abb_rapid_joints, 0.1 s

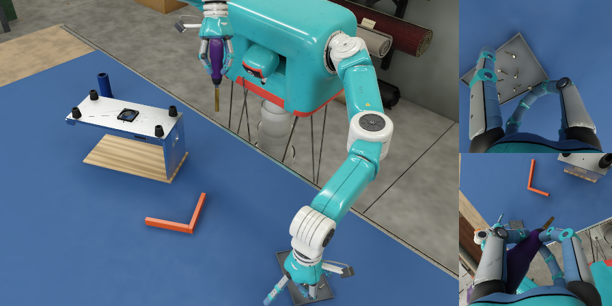R joints 119 23 -62 82 -84 84 87, 421 118 360, 31 33 -89, -95 2 -32, 24, tips 0 -21 121, 16 0 118, 0 16 119, -21 0 120. L joints 70 61 -67 41 -88 83 65, 570 543 39, 0 0 -100, 32 95 0, 0, tips 0 6 110, 79 0 120, 0 -6 111, -85 0 118. Torso joints 345. Base. Camera 1054 800 910, -53 -53 -66, -71 70 1
T_ROB_R: MoveAbsJ [119.2,22.9,-62.0,81.9,-83.7,84.0,87.4], vmax, fine, tool0;
T_ROB_R: g_MoveTo 24.2;
T_ROB_R: Set_thumb [0.0,-21.5,120.8];
T_ROB_R: Set_index [16.3,0.0,118.0];
T_ROB_R: Set_middle [0.0,16.1,118.5];
T_ROB_R: Set_ring [-21.4,0.0,120.4];
T_ROB_L: MoveAbsJ [70.5,60.8,-67.1,41.4,-88.4,83.0,65.5], vmax, fine, tool0;
T_ROB_L: g_MoveTo 0.0;
T_ROB_L: Set_thumb [0.0,5.6,110.3];
T_ROB_L: Set_index [79.4,0.0,120.5];
T_ROB_L: Set_middle [0.0,-5.5,110.7];
T_ROB_L: Set_ring [-84.7,0.0,117.8];
Set_torso [345.4];
Set_base [0.0,0.0,0.0];

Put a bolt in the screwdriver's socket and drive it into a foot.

T_ROB_R: MoveAbsJ [119.2,22.9,-61.9,81.9,-83.6,84.0,87.4], vmax, fine, tool0;
T_ROB_R: g_MoveTo 9.6;
T_ROB_R: Set_thumb [-1.0,2.5,105.8];
T_ROB_R: Set_index [0.3,-10.0,108.0];
T_ROB_R: Set_middle [-11.0,1.1,109.6];
T_ROB_R: Set_ring [13.6,-8.0,92.4];
T_ROB_L: MoveAbsJ [70.5,61.0,-67.1,41.9,-88.4,83.1,66.0], vmax, fine, tool0;
T_ROB_L: g_MoveTo 0.1;
T_ROB_L: Set_thumb [0.0,0.7,106.7];
T_ROB_L: Set_index [77.5,0.0,121.7];
T_ROB_L: Set_middle [0.0,3.1,104.5];
T_ROB_L: Set_ring [-85.4,0.0,117.3];
